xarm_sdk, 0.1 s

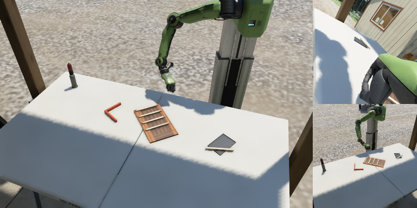R 181 -488 77, 21 7 -98, 89 40 21, 0, tips 18 39 106, 19 52 108, 7 44 68, -10 41 61. Base. Camera 1617 -592 1197, -76 0 -65, 1 100 -1
arm.set_servo_cartesian([181.4, -487.5, 77.5, 167.6, 1.4, 114.0])
arm.set_gripper_position(0)
arm.move_thumb(17.5, 38.9, 106.0)
arm.move_index(19.1, 51.8, 107.7)
arm.move_middle(6.8, 44.0, 68.1)
arm.move_ring(-9.8, 41.2, 61.0)
base.move(0.0, 0.0, 0.0)

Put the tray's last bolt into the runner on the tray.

arm.set_servo_cartesian([182.5, -487.3, 78.0, 167.6, 1.5, 113.8])
arm.move_thumb(17.4, 40.9, 105.0)
arm.move_index(19.9, 49.5, 105.9)
arm.move_middle(6.7, 44.0, 68.8)
arm.move_ring(-9.8, 41.2, 60.9)
base.move(0.0, 0.0, -0.5)
